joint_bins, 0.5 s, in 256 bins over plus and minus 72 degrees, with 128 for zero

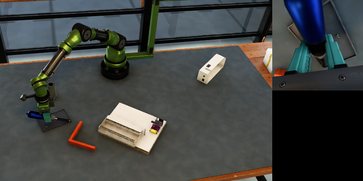R joints 51 51 3 68 -20 75 -158, 354 -396 47, 1 7 -100, -100 4 -1, 29. Camera 1477 -307 1243, -70 21 -68, 23 97 7

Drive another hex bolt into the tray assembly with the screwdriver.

128 128 128 129 128 128 128 53
